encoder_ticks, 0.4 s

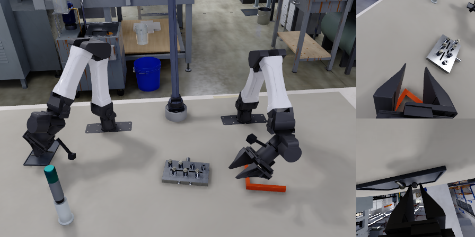R joints -40 -6 143 12 131 49, 227 -553 18, -13 -74 -65, 98 -18 1, 20. L joints -2 22 109 34 42 110, 467 160 90, 21 -74 -64, -96 -27 -1, 45. Camera 1211 -80 847, -81 6 -58, 8 100 -1
1592,1982,3680,2187,3536,2603,20,2025,2296,3284,2431,2525,3302,45

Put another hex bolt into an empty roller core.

1592,1985,3679,2186,3536,2602,10,2025,2296,3284,2431,2525,3302,45
